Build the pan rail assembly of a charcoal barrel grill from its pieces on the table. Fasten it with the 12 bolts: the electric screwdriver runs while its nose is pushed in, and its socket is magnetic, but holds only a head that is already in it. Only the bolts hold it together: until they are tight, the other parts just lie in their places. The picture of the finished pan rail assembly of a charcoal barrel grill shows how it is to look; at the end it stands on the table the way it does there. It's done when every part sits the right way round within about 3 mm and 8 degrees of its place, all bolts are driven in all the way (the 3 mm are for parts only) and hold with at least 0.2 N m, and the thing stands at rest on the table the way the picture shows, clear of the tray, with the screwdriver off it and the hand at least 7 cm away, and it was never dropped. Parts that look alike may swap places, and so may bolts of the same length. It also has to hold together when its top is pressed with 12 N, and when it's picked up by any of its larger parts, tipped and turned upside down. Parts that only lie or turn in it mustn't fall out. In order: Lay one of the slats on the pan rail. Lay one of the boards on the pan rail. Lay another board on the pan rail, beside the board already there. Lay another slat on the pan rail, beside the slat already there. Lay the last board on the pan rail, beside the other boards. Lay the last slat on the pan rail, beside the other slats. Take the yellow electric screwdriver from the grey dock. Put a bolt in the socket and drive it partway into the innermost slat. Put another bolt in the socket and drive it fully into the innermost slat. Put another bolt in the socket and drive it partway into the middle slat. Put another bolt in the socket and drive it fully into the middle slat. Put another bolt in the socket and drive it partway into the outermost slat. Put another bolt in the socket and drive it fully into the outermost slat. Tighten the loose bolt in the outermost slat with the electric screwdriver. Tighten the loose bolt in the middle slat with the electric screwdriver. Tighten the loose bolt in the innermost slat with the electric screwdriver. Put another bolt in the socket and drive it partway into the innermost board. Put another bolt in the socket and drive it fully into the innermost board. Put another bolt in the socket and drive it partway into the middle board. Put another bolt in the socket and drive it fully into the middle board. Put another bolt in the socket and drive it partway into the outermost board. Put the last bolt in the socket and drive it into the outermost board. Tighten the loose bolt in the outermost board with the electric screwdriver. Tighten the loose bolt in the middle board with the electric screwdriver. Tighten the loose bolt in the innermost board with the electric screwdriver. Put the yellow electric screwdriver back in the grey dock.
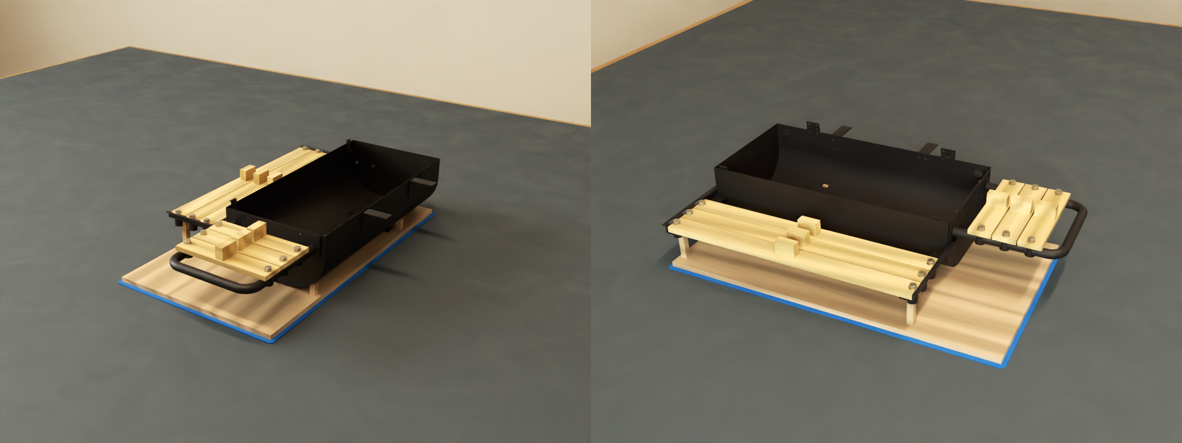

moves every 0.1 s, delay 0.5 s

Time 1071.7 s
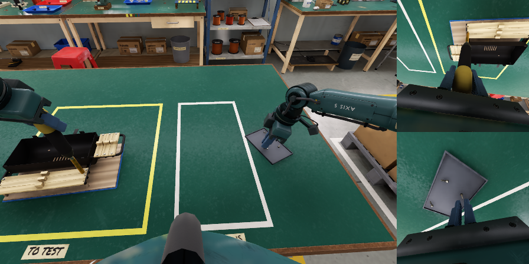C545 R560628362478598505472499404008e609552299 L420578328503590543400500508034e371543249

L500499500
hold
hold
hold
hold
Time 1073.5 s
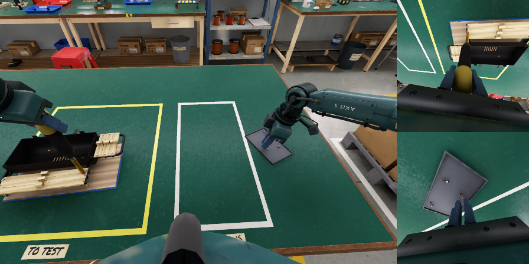C545 R560628362478598505472499404008e609552299 L420578328504590543400500509034e371543249

hold
hold
L501500499
hold
L501501499
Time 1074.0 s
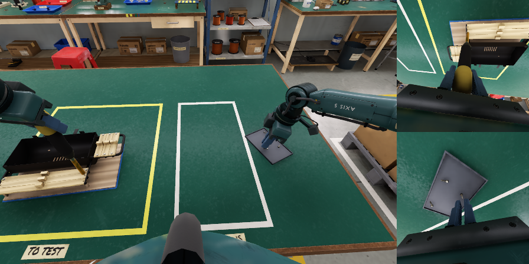C545 R560628362478598505472499404008e610552299 L420579328503590543400500508034e371544248

L501501499
L501501499
L501501499
L500502499
L500503500
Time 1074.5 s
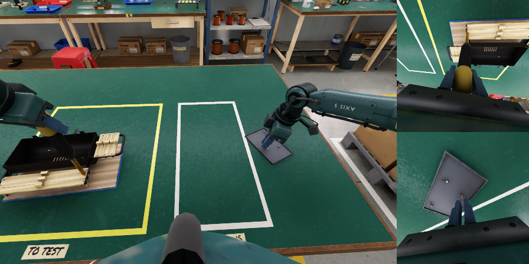C545 R560628362478598505472499404008e609552299 L420579328503590543400500508034e371544248

L500499500
hold
hold
hold
hold
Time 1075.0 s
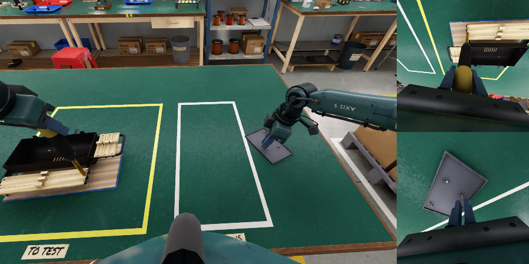C545 R560628362478598505472499404008e609552299 L420580328503590544400499508034e371544248

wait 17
L500500501
L500500502
L499500502
L498500502
L498500501
L499500499
